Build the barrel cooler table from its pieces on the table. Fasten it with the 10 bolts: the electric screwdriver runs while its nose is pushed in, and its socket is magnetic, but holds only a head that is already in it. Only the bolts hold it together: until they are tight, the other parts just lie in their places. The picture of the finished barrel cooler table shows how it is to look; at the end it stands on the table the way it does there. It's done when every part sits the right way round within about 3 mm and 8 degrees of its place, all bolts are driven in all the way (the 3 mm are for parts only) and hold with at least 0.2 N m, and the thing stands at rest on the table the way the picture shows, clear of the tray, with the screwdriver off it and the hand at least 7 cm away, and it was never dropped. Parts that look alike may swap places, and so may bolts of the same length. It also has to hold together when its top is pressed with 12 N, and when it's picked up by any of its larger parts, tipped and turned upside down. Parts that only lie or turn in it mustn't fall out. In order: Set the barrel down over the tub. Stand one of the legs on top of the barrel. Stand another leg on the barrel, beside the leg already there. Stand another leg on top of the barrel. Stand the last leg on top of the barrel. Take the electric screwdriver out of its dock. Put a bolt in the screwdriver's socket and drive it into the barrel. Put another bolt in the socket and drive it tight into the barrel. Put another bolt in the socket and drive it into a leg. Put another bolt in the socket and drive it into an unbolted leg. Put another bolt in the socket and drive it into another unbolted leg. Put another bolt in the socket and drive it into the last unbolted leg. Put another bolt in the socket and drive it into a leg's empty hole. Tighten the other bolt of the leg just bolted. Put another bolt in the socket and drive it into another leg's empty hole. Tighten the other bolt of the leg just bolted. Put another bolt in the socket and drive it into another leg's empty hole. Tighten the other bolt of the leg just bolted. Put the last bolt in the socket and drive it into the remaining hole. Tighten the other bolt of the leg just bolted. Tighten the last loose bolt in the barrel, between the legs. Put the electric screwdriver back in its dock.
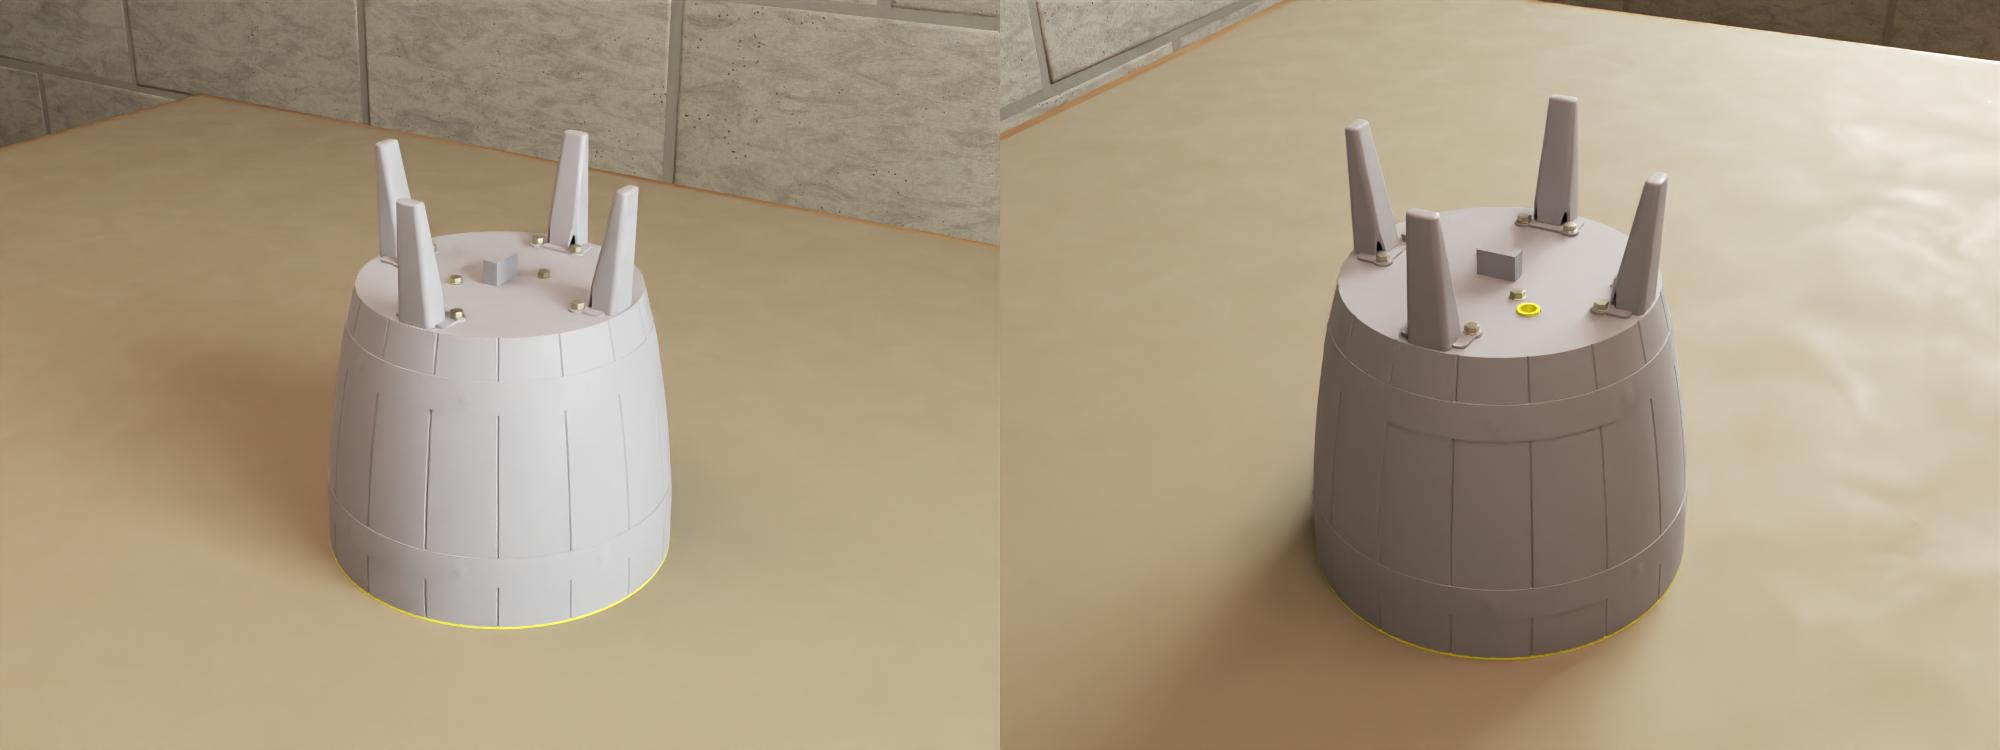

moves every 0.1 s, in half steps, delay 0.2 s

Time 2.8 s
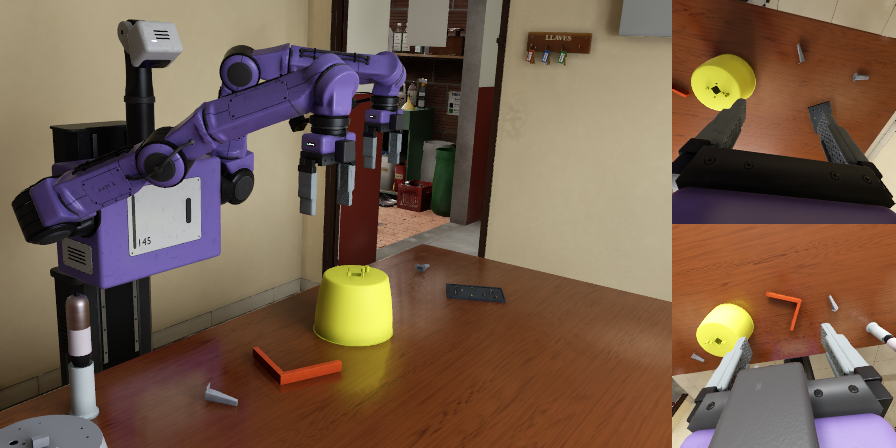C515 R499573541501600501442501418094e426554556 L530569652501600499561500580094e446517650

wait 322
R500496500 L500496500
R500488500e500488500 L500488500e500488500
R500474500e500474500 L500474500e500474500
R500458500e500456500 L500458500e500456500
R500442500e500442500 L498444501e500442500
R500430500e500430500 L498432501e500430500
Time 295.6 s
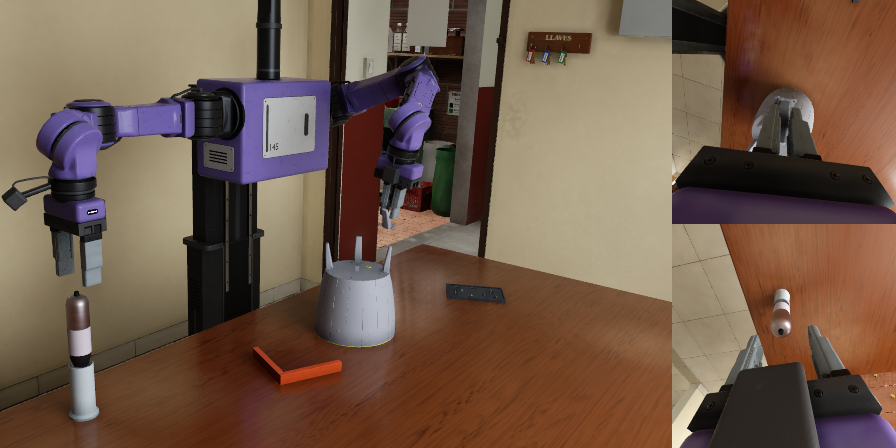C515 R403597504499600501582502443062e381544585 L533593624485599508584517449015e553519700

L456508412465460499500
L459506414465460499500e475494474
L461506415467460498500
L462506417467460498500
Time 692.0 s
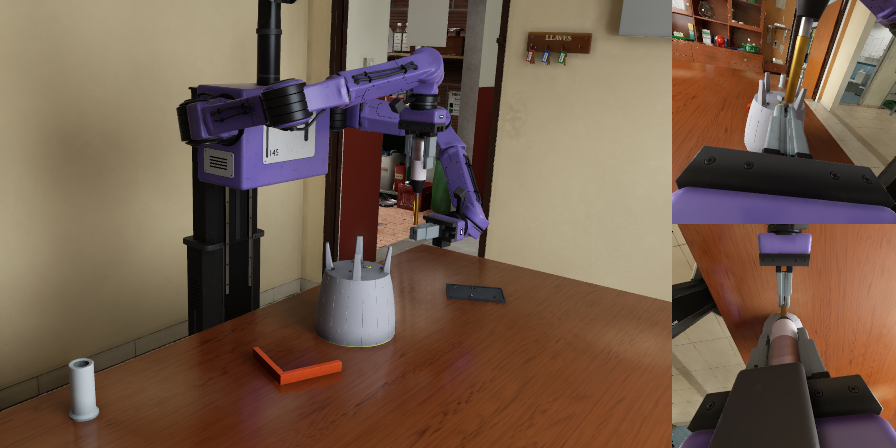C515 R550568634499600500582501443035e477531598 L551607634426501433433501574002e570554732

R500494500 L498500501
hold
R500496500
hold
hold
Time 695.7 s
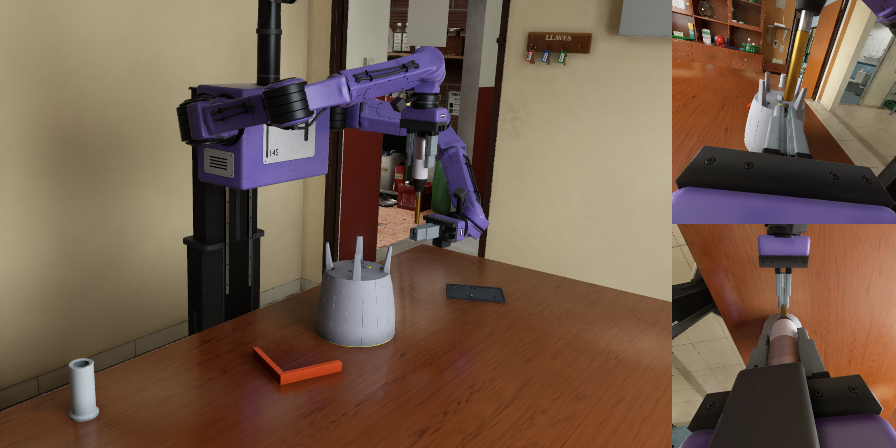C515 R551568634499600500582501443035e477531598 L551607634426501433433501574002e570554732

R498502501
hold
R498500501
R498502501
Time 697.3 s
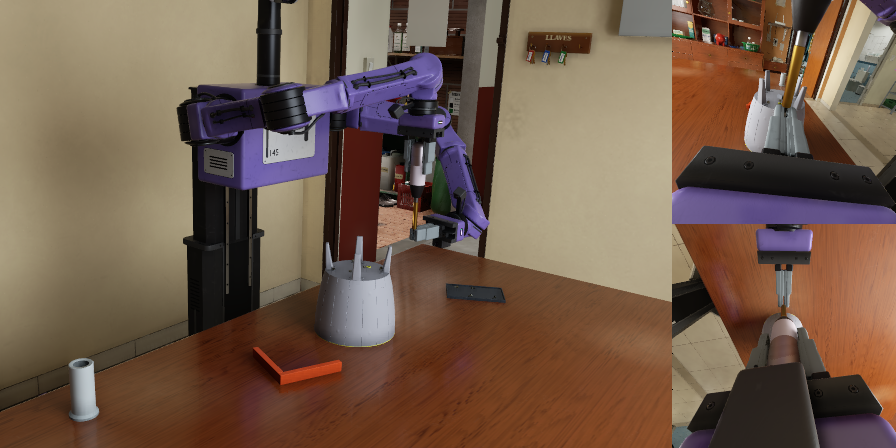C515 R550571633499600500582501443035e476533597 L551608634426502433433501574003e570554732

R498494501 L498496501
R498496501
hold
hold
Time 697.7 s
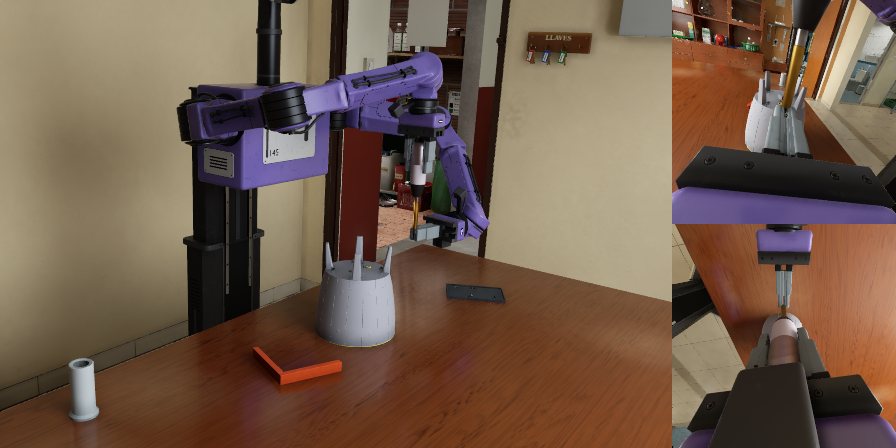C515 R550571633499600501582501443035e476533597 L551608634426501433433501574003e570554732

hold
hold
hold
R500498500
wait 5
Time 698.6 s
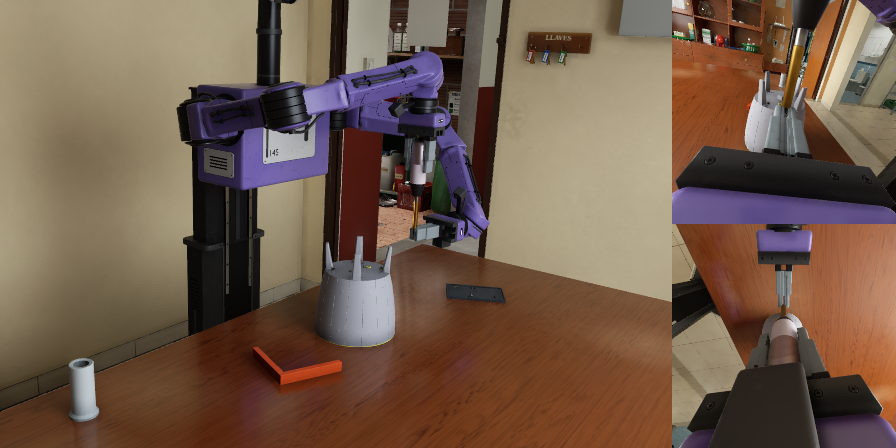C515 R550571633499600501582501443035e476532597 L551607634426501433433501574002e570554732

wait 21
L500498500500500500515
L500498500500500500510
hold
L498500501
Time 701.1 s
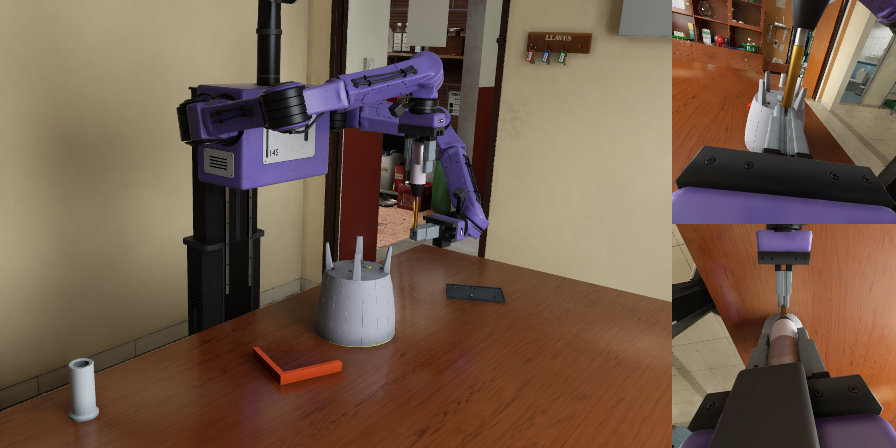C515 R550571633499600501582501443035e476532597 L551607634426501433433501574018e570554732

hold
R498484501 L498504501
R498464499 L500510500
R486454485 L495514495501500498500
R466458465 L489512490507500494500
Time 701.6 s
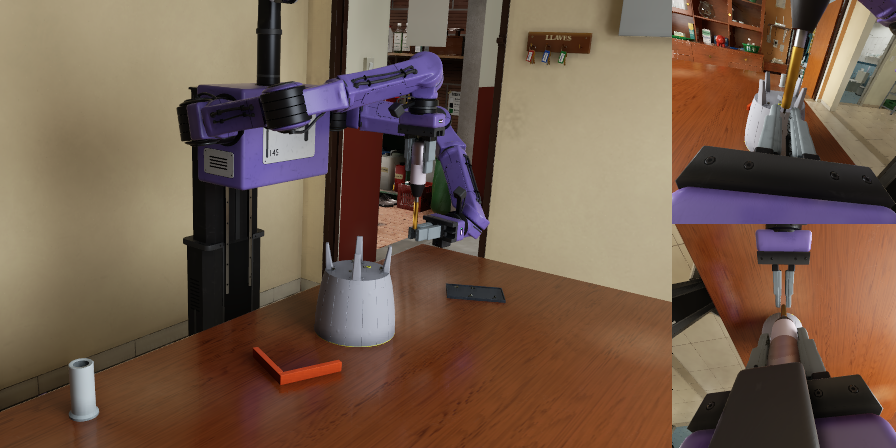C515 R550571633499600500582501443035e476532597 L551607634426501433433501574012e570554732

R445474440 L477510481513500486500
R427488418 L463508468519500478500
R415498404 L452506459525500471500
R412504399 L449506453531500467497
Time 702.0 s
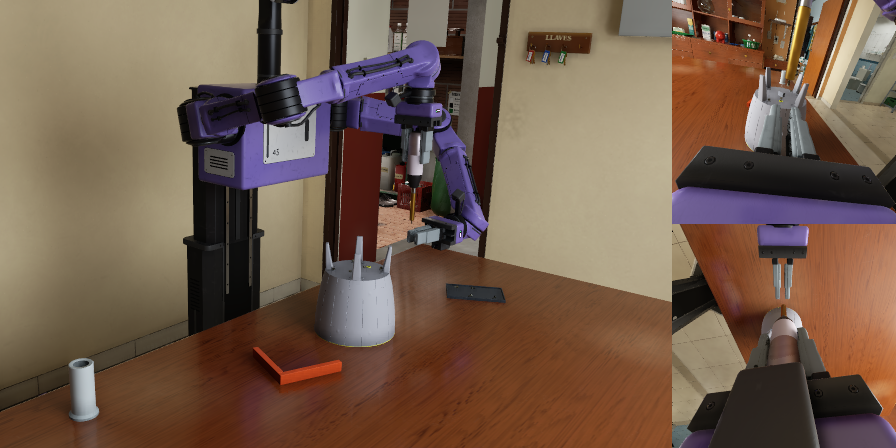C515 R546565629499600500582501443035e472529594 L550609633426505433433500574012e570553731

R410506400 L448504452534500464500
R408508400 L446502452534500462497
R410508401 L447502454534500462500
R410508400 L449502455530500465500
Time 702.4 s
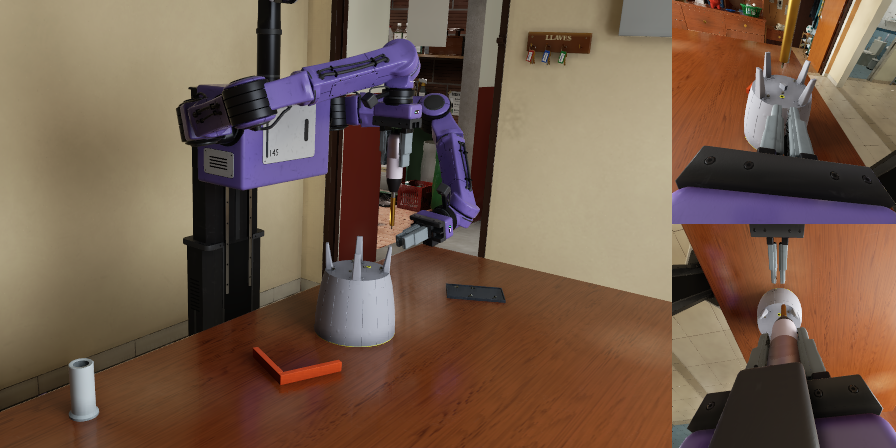C515 R533565614500600500582500443035e458530582 L543610625428526436433500574009e569543725

R418512406 L454506458527500470500
R427518418 L457514462521500476500
R448532441 L459522463514498484500
R471550466 L460528465
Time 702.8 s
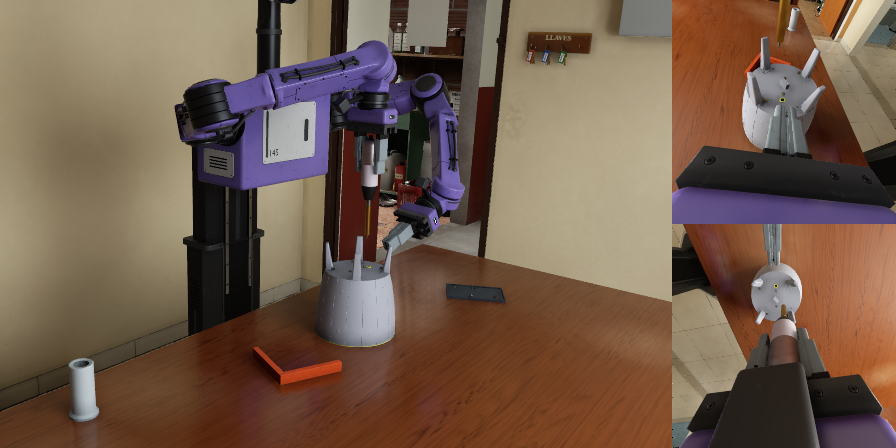C515 R519567598500600501582501443035e441532575 L534610618435550442433500575002e563530714

R488562487 L467526469
R498566499 L475522476
R501556502 L484516486
R499538504 L490510492
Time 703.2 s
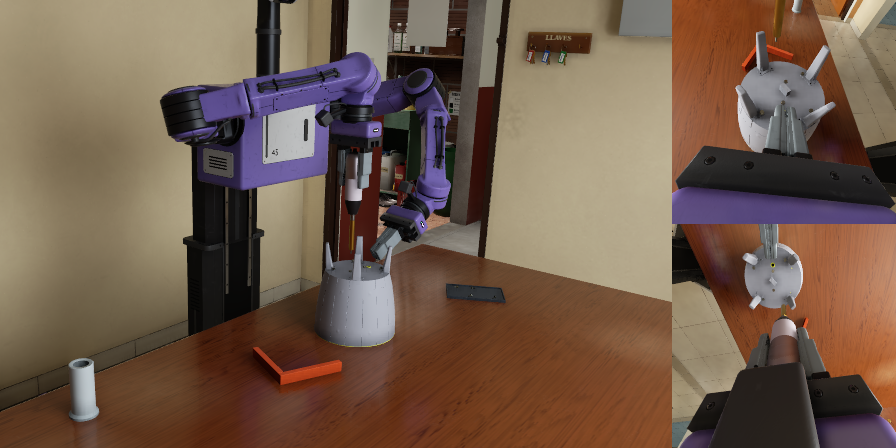C515 R512574590499600500582501443035e432536573 L528614612440558445433500574002e559528706

R499522502 L495506497
R499512502 L498506501
R501508502
R500506500 L501506502
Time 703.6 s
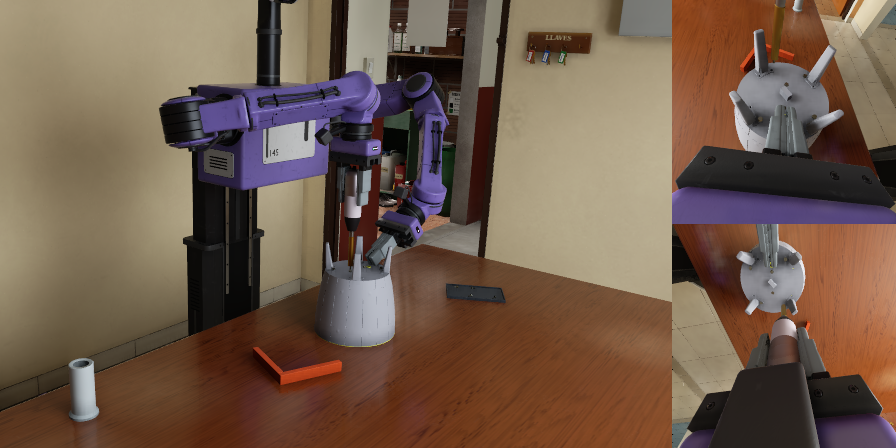C515 R512581591499600501582501443035e431539572 L526616610440558445433500574002e558530704

R500504500
R500502500
hold
hold
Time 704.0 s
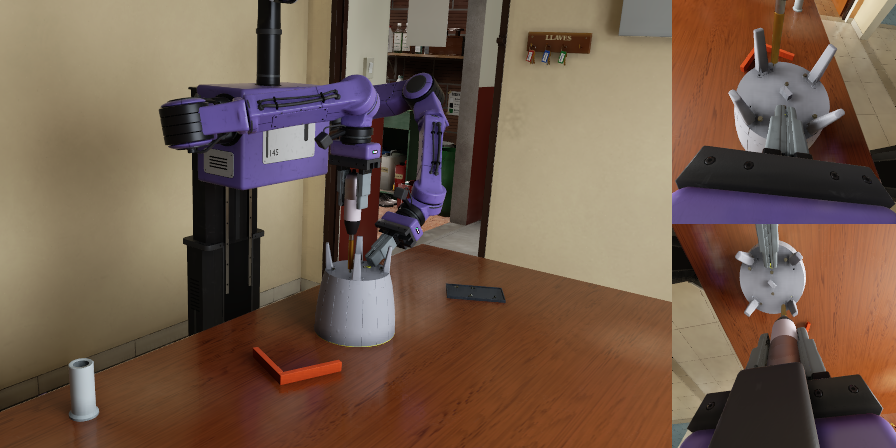C515 R512583591499600500582501443035e431540572 L526617610440558445433500574002e558531704

hold
hold
hold
hold
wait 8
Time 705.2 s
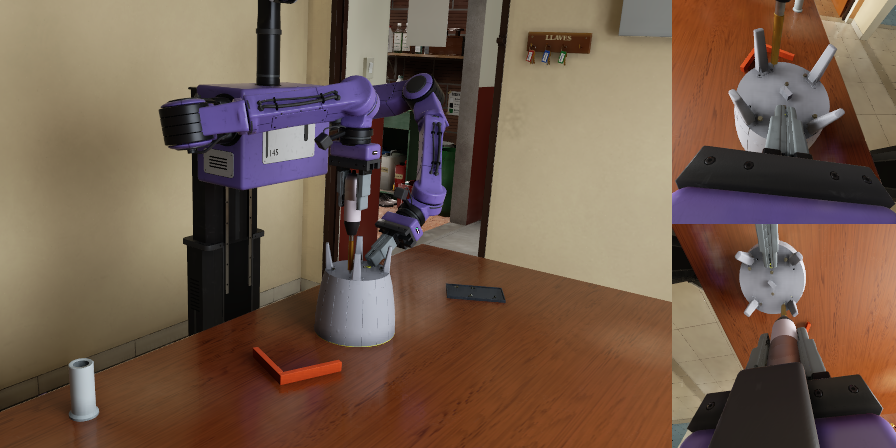C515 R512583591499600500582501443035e431540572 L526617610440558445433500574002e558531704

hold
hold
hold
hold
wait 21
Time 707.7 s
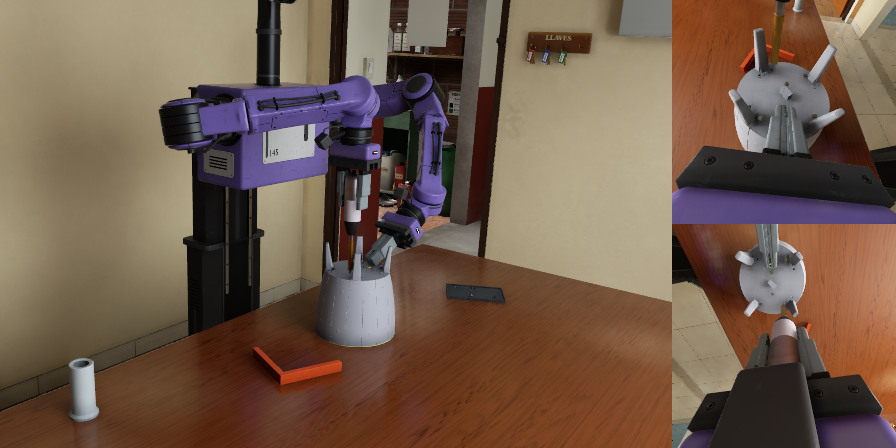C515 R512583591499600500582501443035e431540572 L526617610440558445433500574002e558531704

hold
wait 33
R502498499
R504500499501500502500
R505502497
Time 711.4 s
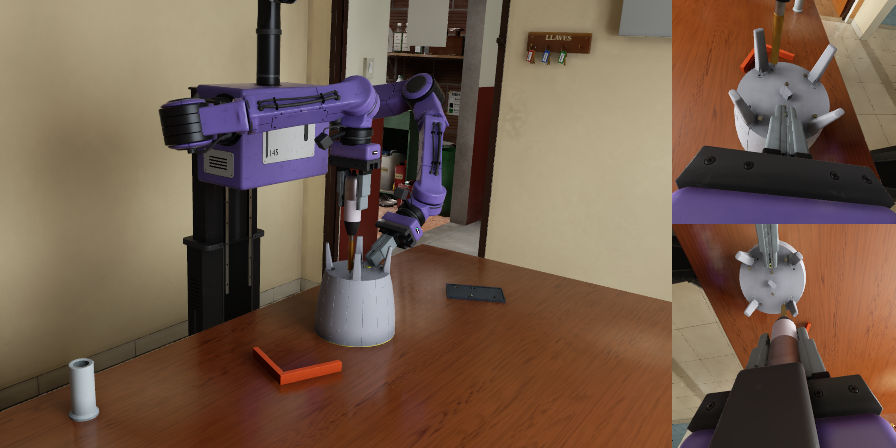C515 R512583591499600500582501443035e431540572 L526617610440558445433500574002e558531704

hold
R503502497
R501502498
R500502500
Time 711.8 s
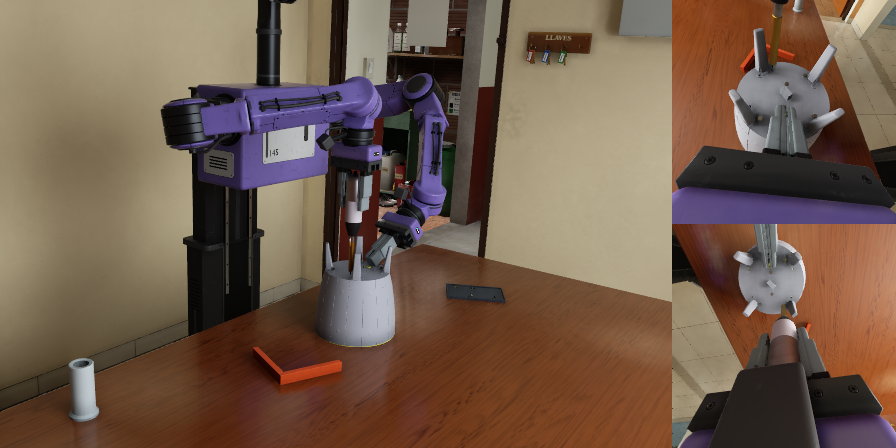C515 R513584590498600501582502443035e432540572 L526617610440558445433500574002e558531704

R500502500
hold
hold
hold
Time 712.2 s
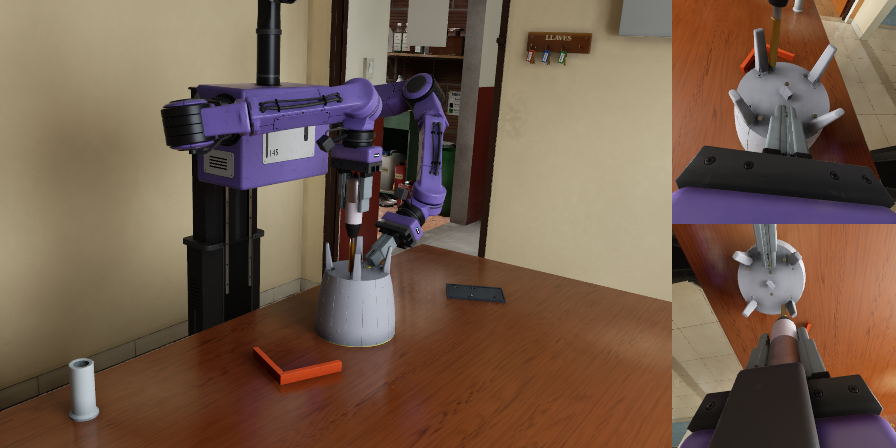C515 R513584590498600501582502443035e432540572 L526617610440558445433500574002e558531704

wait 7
R501500502
R502502501
hold
R502502499
hold
hold
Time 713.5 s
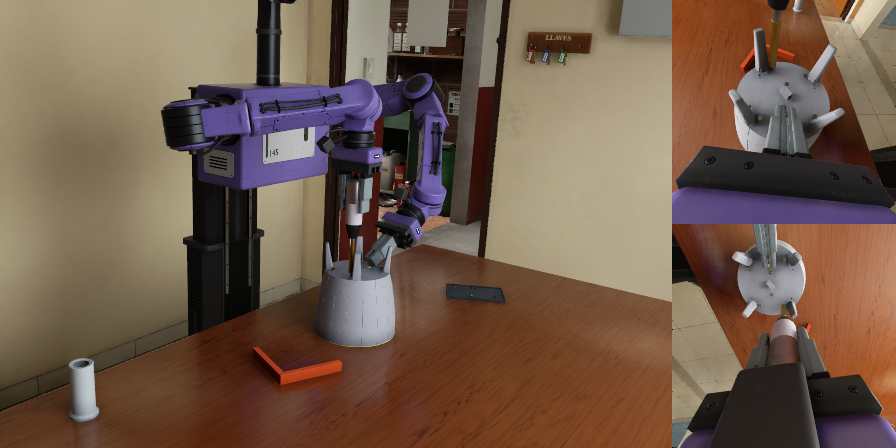C515 R513585590498600501582502443035e432541572 L526617610440558445433500574002e558531704

R502500499
hold
R500500500
hold
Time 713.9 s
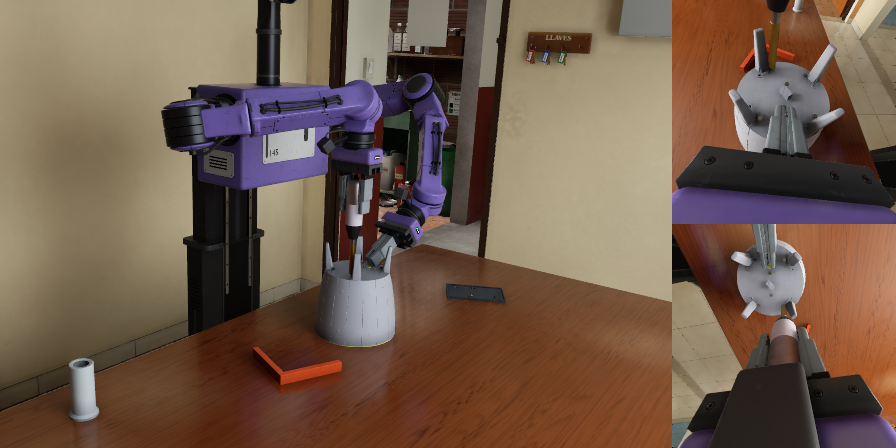C515 R513585590498600501582502443035e432541572 L526617610440558445433500574002e558531704

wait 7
R500500500
R500502500
R500504500
hold
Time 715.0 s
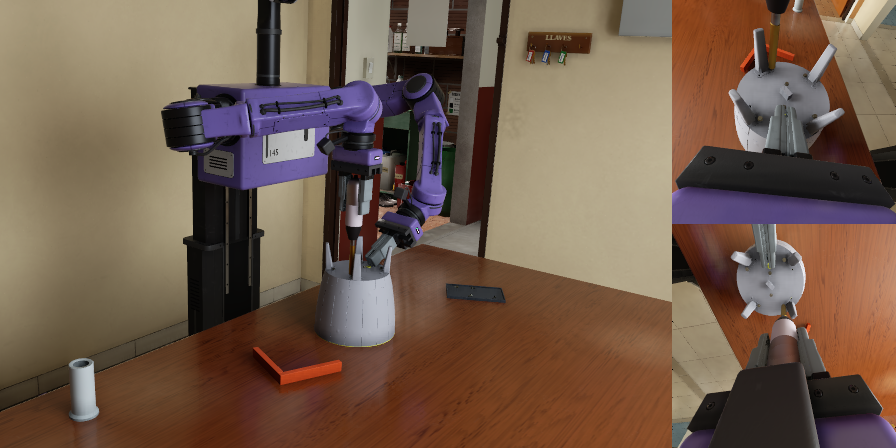C515 R513586590498600501582502443035e432541572 L526617610440558445433500574002e558531704

R501502502
R501502502
hold
hold
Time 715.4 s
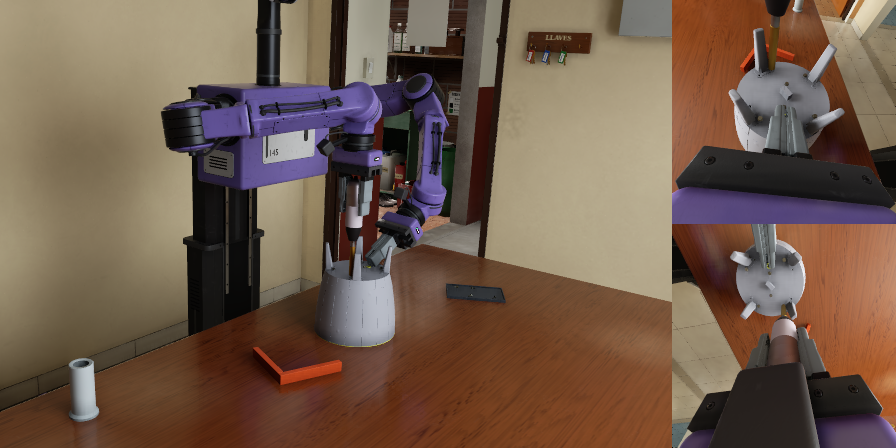C515 R513586590499600500582501443035e432541572 L526617610440558445433500574002e558531704

hold
R498502501
R497502503
R495502503
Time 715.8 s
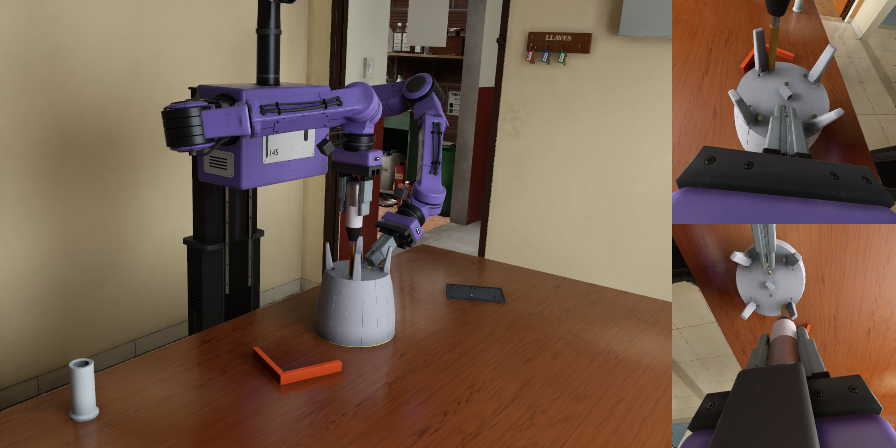C515 R513586590499600500582501443035e432541572 L526617610440558445433500574002e558531704

hold
hold
hold
R502502499
